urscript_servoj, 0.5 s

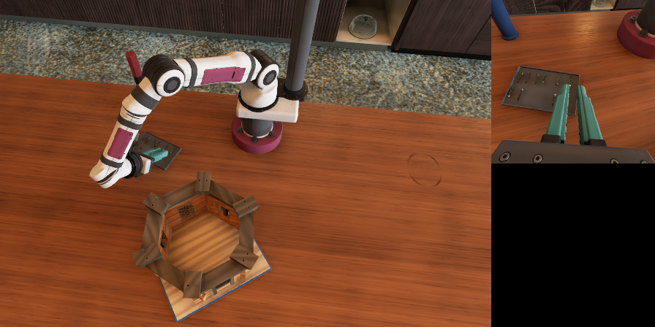R joints 45 58 82 -53 104 -51, 162 -279 70, -72 23 -65, 30 95 1, 12. Camera 707 46 936, -53 -6 -85, -12 99 0
servoj([0.7831, 1.0139, 1.4239, -0.9264, 1.8216, -0.8855])
rq_move(217)

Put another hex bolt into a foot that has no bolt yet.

servoj([0.8174, 1.1308, 1.3706, -0.9755, 1.8697, -0.8696])
